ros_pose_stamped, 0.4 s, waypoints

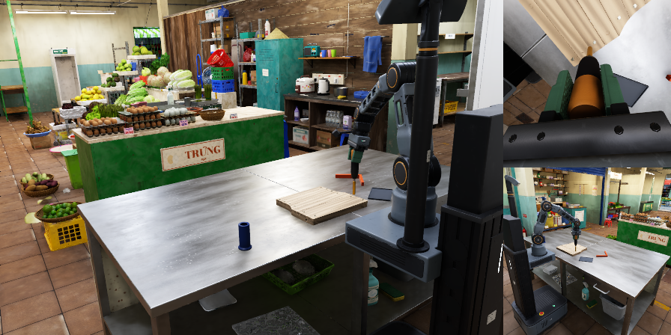R 444 -124 963, 8 18 -98, 91 -42 0, 32. Base. Camera -700 1111 1415, 81 -51 -28, -54 -84 -4
pose: {position: {x: 0.4442, y: -0.1241, z: 0.9632}, orientation: {x: -0.838, y: -0.536, z: -0.085, w: 0.055}}
gripper: {position: 0.0323}
base: {forward: 0.0000, left: 0.0000, turn_left: 0.000}

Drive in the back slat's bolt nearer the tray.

pose: {position: {x: 0.3932, y: -0.1320, z: 0.9676}, orientation: {x: -0.839, y: -0.535, z: -0.084, w: 0.054}}
gripper: {position: 0.0002}
